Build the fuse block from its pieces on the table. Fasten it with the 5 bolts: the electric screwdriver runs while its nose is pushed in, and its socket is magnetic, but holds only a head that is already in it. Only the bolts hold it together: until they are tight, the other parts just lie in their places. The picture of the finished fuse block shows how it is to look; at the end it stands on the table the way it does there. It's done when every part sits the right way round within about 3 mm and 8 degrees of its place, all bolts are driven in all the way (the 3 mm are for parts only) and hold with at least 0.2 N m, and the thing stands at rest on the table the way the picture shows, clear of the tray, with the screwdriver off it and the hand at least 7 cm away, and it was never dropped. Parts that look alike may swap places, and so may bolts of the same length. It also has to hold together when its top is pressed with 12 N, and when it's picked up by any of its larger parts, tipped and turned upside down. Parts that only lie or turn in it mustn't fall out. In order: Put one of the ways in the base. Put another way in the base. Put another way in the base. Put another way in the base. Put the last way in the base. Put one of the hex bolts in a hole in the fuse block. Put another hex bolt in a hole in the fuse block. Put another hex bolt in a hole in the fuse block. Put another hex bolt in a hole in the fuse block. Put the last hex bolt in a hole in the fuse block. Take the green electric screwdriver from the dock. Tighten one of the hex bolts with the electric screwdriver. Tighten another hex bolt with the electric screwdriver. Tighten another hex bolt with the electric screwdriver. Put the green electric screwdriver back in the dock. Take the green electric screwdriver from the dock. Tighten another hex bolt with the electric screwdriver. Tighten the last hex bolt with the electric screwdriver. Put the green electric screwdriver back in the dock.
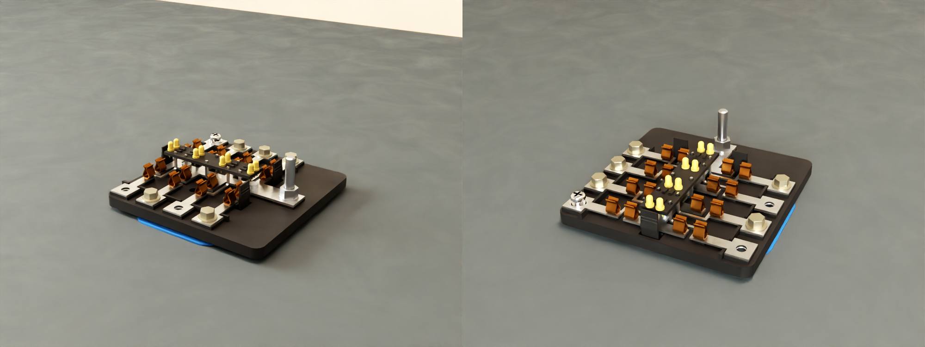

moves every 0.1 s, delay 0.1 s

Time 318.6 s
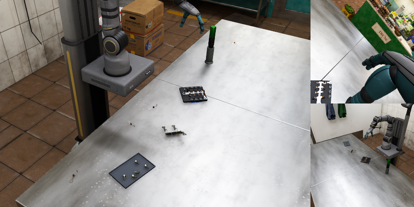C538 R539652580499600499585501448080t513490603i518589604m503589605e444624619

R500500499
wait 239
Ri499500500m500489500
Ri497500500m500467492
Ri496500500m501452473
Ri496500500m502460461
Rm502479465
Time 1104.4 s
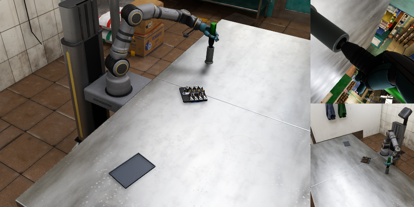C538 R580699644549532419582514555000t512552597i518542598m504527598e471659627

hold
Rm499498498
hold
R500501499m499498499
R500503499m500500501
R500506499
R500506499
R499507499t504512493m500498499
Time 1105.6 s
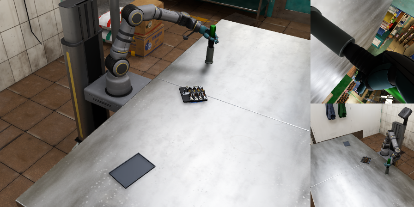C538 R580702644549532419582514555000t512552597i518542598m504527598e471659627

hold
R500499499m500500501
hold
hold
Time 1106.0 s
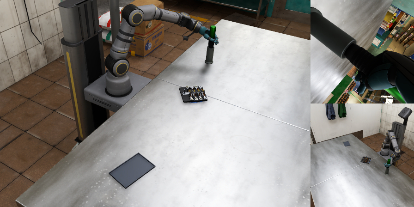C538 R580703644549533419582514555000t512552597i518542598m504527598e472659628

Rm500499499
Rm500498498
hold
Rt503511494i499494497m500499499
R499499499500500500500t501504498i500497499m500499500
Rt500499500i500501500m500501501
Rm500502501
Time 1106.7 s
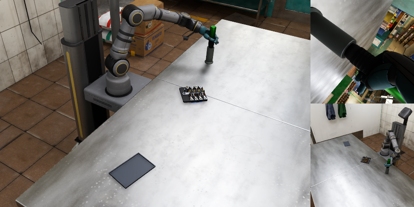C538 R580703644549532419582514555000t512551597i518542598m504527598e472659628

Rt500498501i500502501m500503501
Rt500497501i500503501m500504501
Rt500492502i500506502m500508502
Rt500475507i501521506m501526507
Rt501460508i502531507m500542508
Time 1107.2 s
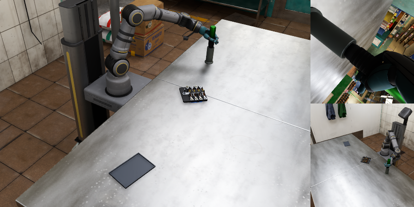C538 R580703644549532419582514555000t512551595i518543598m505529595e472659628

Rt502445507i502543506m498546508
R500500499t501445504i502545499m500539507
Rt500471500i500520499m502521502
Rt499488500m502515501
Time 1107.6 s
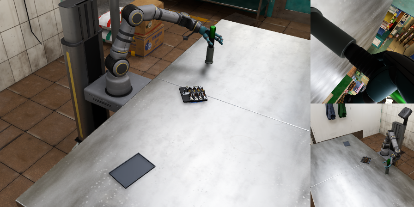C538 R580703644549532419582514555075t514496603i521592603m504575604e472659628

Rt500497502
Rt499500502
Rt499500500m500502500
Rt499500500
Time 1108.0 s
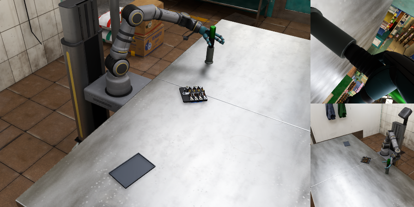C538 R580703644549532419582514555080t513493604i520589604m505585605e472659628

hold
Ri500498500
Ri500497501
Ri500497501
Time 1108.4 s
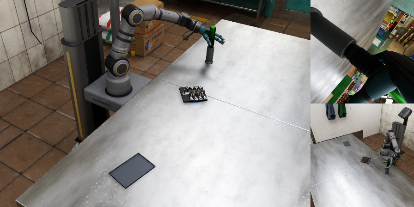C538 R580703644549532419582514555080t513493604i520588604m505585605e472659628

hold
hold
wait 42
R499500501
R496499506
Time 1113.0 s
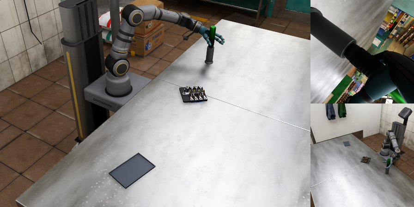C538 R580703644549532419582514555080t513493604i520586605m505585605e472659628

R491499513
R486499521
R482499528
R481499531
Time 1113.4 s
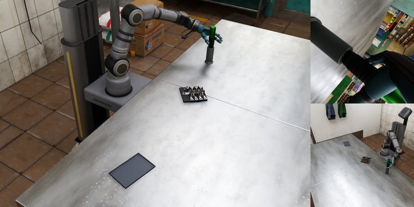C538 R577703649549532419582514555080t513493604i520586605m505585605e471659628

R480498532
R480496532
R480493532
R481490531
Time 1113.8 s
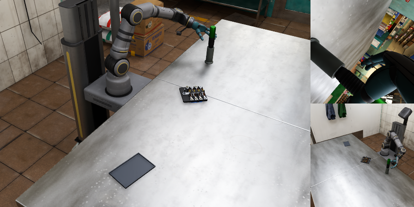C538 R570702661549532419582514555080t513493604i520586605m505585605e470660631

R483485528
R486477522
R491467515
R495454508500499500500
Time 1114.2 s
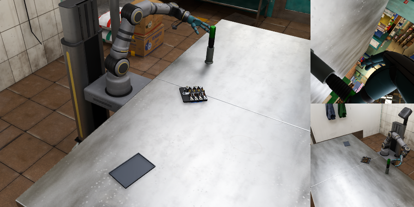C538 R565697669549533419582514555080t513493604i520586605m505585605e470660633

R498456504503498504500
R501478501507499513500
R503507501511500519500
R504531500511501519500
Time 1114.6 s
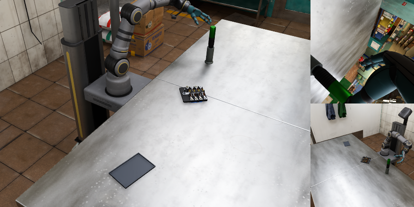C538 R565687671545542421580520557080t513493604i520586605m505585605e471660633

R502540500508501514500
R500539498505501508500
R500534498
R500525498
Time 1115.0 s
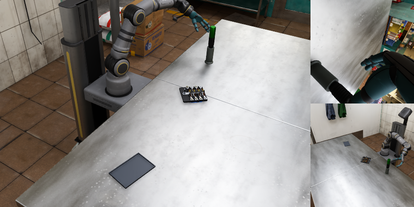C538 R565700671539553424578526558080t513493604i520586605m505585605e473661633

R500517499
R500509499
hold
hold
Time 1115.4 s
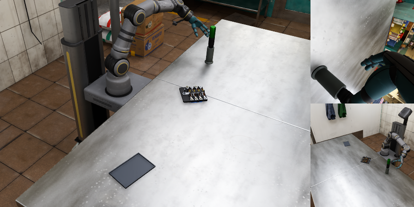C538 R565705671538553425578526558080t513493604i520586605m505585605e473661633

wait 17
R501499496
R504499490
R508499482
R511499472
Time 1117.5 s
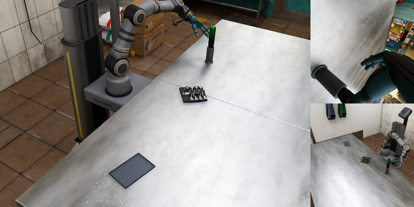C538 R566705670538553425578526558080t513493604i520586605m505585605e473661633

R514499466
R515499463
R516499464
R515500465
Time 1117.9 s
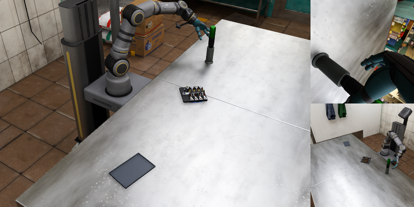C538 R570705660539553425577526558080t513493604i520586605m505585605e472660629

R515499467
R514499469
R513500473
R510500479
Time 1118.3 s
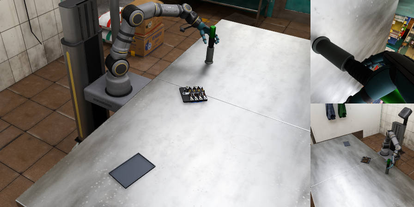C538 R576705648538553425578526558080t513493604i520586605m505585605e472659626

R507499485
hold
hold
hold
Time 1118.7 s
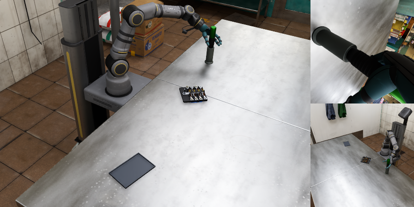C538 R577705645538553425578526558080t513493604i520586605m505585605e472659625

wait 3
R500500498t500505500i500495500m500495500
Rt500506500
Ri500495500m500495500
Rt500504500i500496500m500495500
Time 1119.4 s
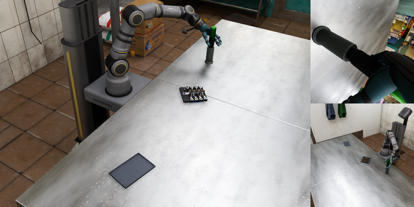C538 R577705645539553425578526558071t513498605i520581605m505581605e472659625

Rt500505500i500495500m500495500
Rt500506500i500495500m500495500
Rt500505500i500496500m500495500
Rt500505500i500495500m500495500
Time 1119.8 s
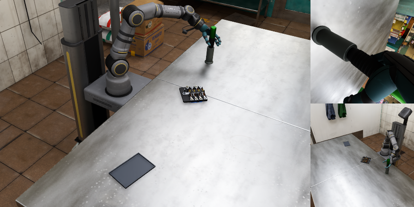C538 R577705645539553425578526558060t513503604i520576605m505576605e472659625

Rt500505500i500495500m500495500
Rt500505500i500495500m500495500
Rt500504500i500501500m500495500
Rt500504500m500495500
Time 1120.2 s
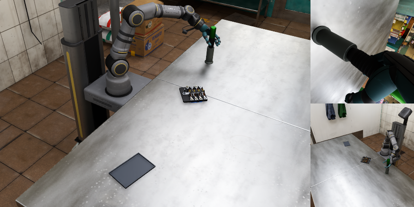C538 R577705645538553425578526558048t513509604i520571605m505569605e472659625

Rt500504500m500495500
Rt500504500m500495500
Rt500504500m500495500
Rt500504500m500495500
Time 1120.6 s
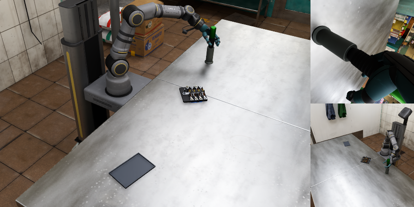C538 R577705645538553425578526558043t513513604i520573605m505564605e472659625

Rt500504500m500495500
Rt500504500m500495500
Rt500504500m500495500
Rt500504500m500495500
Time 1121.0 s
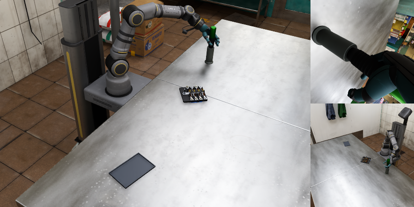C538 R577705645538553425578526558036t513517604i520573605m505558605e472659625

Rt500504500m500495500
Rt500504500m500495500
Rt500504500m500495500
Rt500504500m500495500
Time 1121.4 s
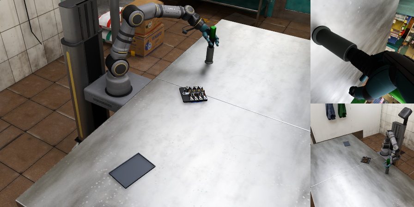C538 R577705645538553425578526558028t513521605i520573605m505552605e472659625

Rt500504500m500495500
Rt500504500m500495500
Rm500495500
Rt500504500m501500500
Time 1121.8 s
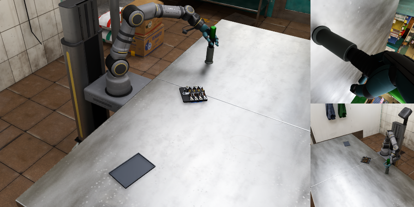C538 R577705645538553425578526558020t513526605i520573605m505546605e472659625

R500499499t500504500m500502500
Rt499504500
Rt499504500m500501500
Rt500504500
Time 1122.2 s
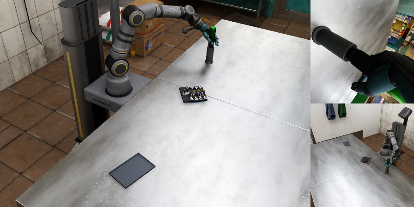C538 R577705645538553425578526558017t513530605i520573605m505548605e472659625

Rt500504500
Rt500505500
Rt500502499i500499500m500498499
Rt501513495i500492500m499492497
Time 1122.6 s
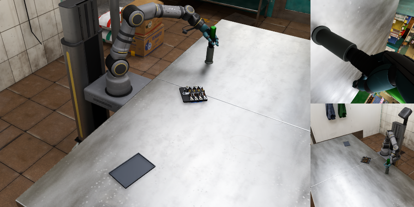C538 R578705645538553425578526558012t513535605i520573605m505547605e472659625

Rt503525486i499484498m499485492
Rt505534477i499478496m498482489
Rt504527481
Rt502516489i499488498m500492496
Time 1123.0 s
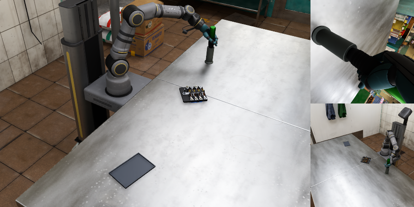C538 R578705645538553425578526558000t515553596i519559603m504535598e472659625

Rm500495499
Ri499491499
hold
Rt502517488m500494496
hold
hold
Rm500495498
Ri499490498m500496498
Rt501516489
Rm500495497
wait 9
Rm500496498
hold
hold
hold
Rt501515490
hold
hold
hold
hold
hold
hold
R499494499t500515490
R499487499
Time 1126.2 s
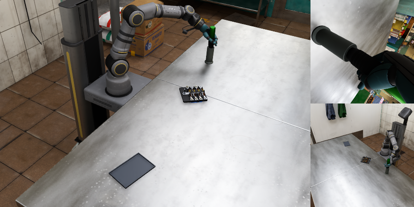C538 R578705645538553424578526558000t515551597i519558604m504534600e472659625

R500477499
R500468500
R500458500i500491498
R500449500
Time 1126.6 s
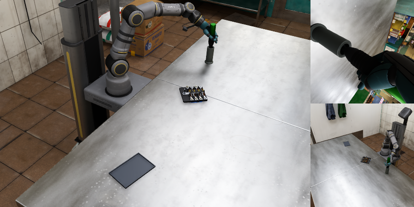C538 R578698645539553424578526558000t515551597i519558604m504534600e472659625

R499443498
R498441496501502500500
R494453487501507501500m500496498
R489470476502514503500
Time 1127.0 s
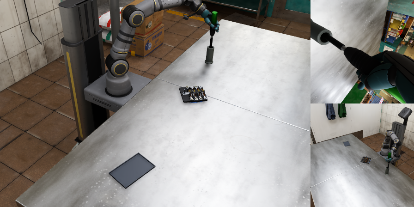C538 R577682645538553425578526558000t515551597i519557603m504534600e473659625

R485487466503519504500i499491498
R481495461504522504500
R480497460505523504500
R480498459505524504500
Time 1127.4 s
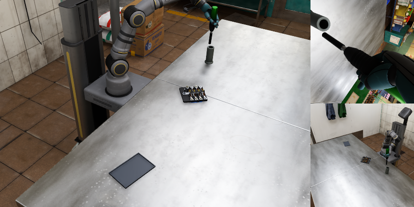C538 R572675634520557420587527542000t515551597i519557603m504535600e473659624

R480498459505524504500
R480498458505524504500
R480498459505523503500
R480498458505523503500
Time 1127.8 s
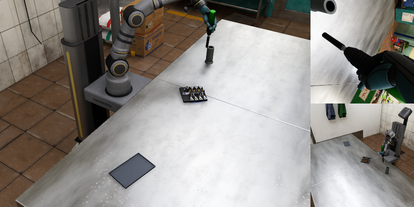C538 R565675621496562421594530519000t515551597i519557603m504535600e473659622

R480499458505523502500t500514491
R479499457506524502500
R479499458506524502500
R479499458506524502500
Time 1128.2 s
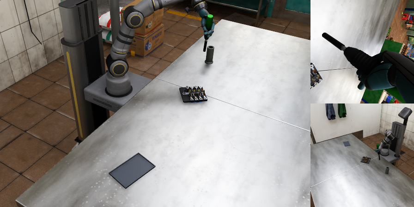C538 R559675609478565427595531499000t514551597i519557603m504535600e473658621

R480500458506523502500
R480503457506523501500
R480507457506523500500
R479511457506524500500
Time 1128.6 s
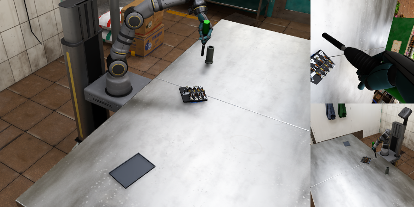C538 R551676594456569442590535474000t514551597i519557603m504535600e473658617

R478516458506523500500
R478520458506523500500
R480523461506521499500
R482524464505520499500
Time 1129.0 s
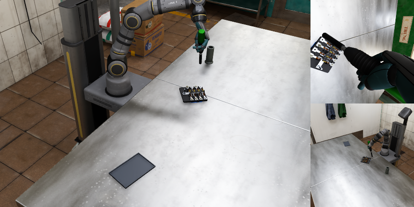C538 R544680582445572458582537456000t514551597i519557603m504535600e473658615

R486524471504516499500
R489523479503511499500
R493524487502507499500m500497499
R496526492
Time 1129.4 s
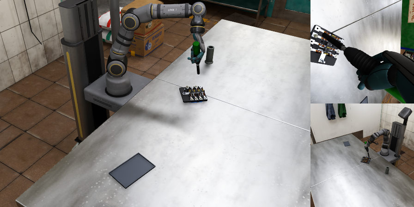C538 R539690572438574474571539442000t514551597i519557603m504535600e471658612

R498528496i499491497
R499528498m500496497
R499524499
R500518499
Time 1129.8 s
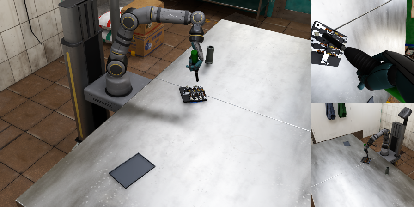C538 R538699571438574476570539440000t514551597i519556603m504535600e470657612

R501511499m500497498
Rm500497499
hold
hold
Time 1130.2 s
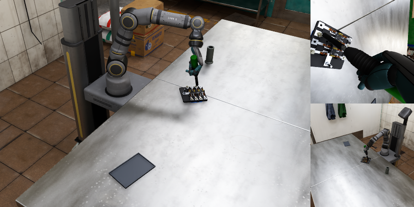C538 R538703571438574476570539440000t514551597i519556602m504535600e470657612

Rm500496498
hold
hold
R500499500500501499500
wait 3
